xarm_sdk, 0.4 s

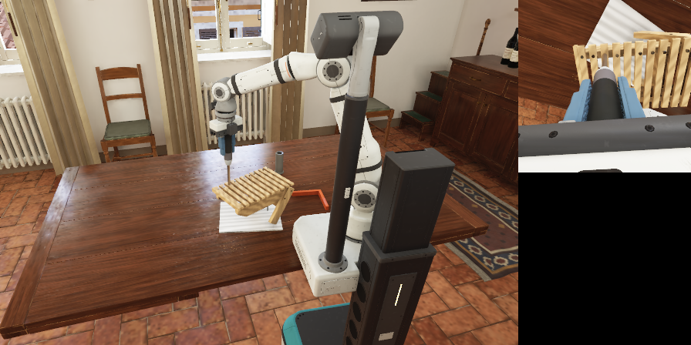R 327 422 313, 0 1 -100, 49 -87 -1, 31. Base. Camera -795 508 874, 85 -15 -50, -18 -98 0
arm.set_servo_cartesian([326.9, 421.6, 313.3, -179.5, -0.1, 29.5])
arm.set_gripper_position(239)
base.move(0.0, 0.0, 0.0)

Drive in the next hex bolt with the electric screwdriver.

arm.set_servo_cartesian([328.5, 423.5, 343.5, -179.6, 0.1, 29.5])
arm.set_gripper_position(4)
base.move(-0.1, 0.0, 0.0)
